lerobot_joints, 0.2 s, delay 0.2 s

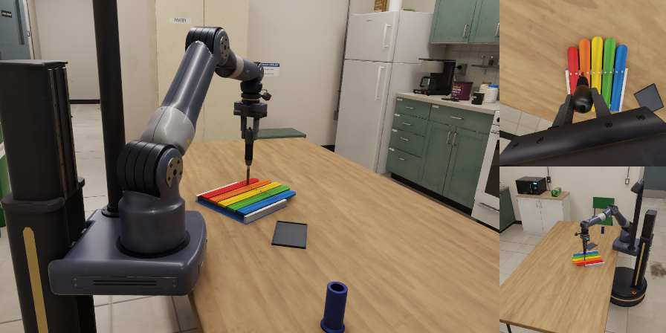R joints -67 51 47 0 82 6, 297 544 220, 0 -1 -100, 87 -50 1, 34. Torso joints 472. Base. Camera 234 -770 522, 5 95 -30, 100 -4 4
{"j1.pos": -66.6, "j2.pos": 50.7, "j3.pos": 47.2, "j4.pos": -0.2, "j5.pos": 81.8, "j6.pos": 6.4, "grip.pos": 31, "t1.pos": 471.7, "forward.pos": 0.0, "left.pos": 0.0, "turn_left.pos": 0.0}

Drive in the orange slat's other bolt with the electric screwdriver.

{"j1.pos": -66.6, "j2.pos": 50.9, "j3.pos": 47.7, "j4.pos": -0.1, "j5.pos": 81.2, "j6.pos": 6.3, "grip.pos": 0, "t1.pos": 471.8, "forward.pos": 0.1, "left.pos": 0.0, "turn_left.pos": 0.0}
